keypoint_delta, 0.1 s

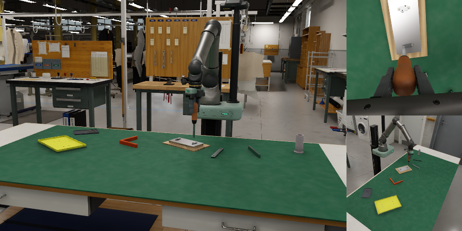R 117 326 1780, 0 100 0, 69 0 72, 34. Base. Camera 532, 0 20 98, 100 -1 0

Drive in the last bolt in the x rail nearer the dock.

R500502500507499507493499493
